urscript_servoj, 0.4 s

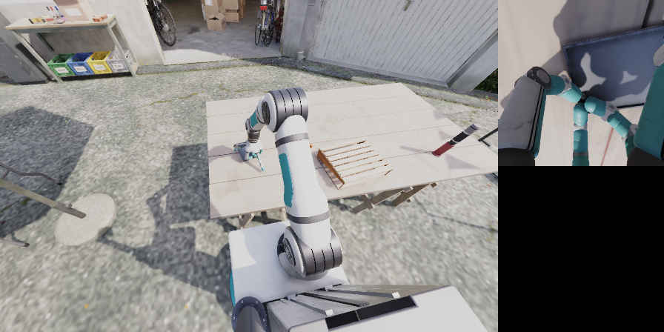R joints -3 48 93 0 39 56, 635 33 769, -1 0 -100, 61 -79 0, 10, tips 0 -13 133, 112 -37 129, 7 10 133, -8 10 132, -113 -37 129. Torso joints 637. Base. Head -11 55. Camera 14 174 1573, 57 -11 -82, -18 -98 0
servoj([-0.0564, 0.8414, 1.6156, 0.0020, 0.6855, 0.9740])
rq_move(240)
set_thumb([0.000, -0.013, 0.133])
set_index([0.112, -0.037, 0.129])
set_middle([0.007, 0.010, 0.133])
set_ring([-0.008, 0.010, 0.132])
set_little([-0.113, -0.037, 0.129])
set_torso([0.637])
set_base([0.000, 0.000, 0.0000])
set_head([-0.1851, 0.9540])

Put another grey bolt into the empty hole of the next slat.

servoj([-0.0562, 0.8503, 1.6113, 0.0015, 0.6810, 0.9859])
rq_move(239)
set_index([0.113, -0.037, 0.129])
set_middle([0.007, 0.011, 0.133])
set_ring([-0.008, 0.010, 0.133])
set_little([-0.112, -0.037, 0.129])
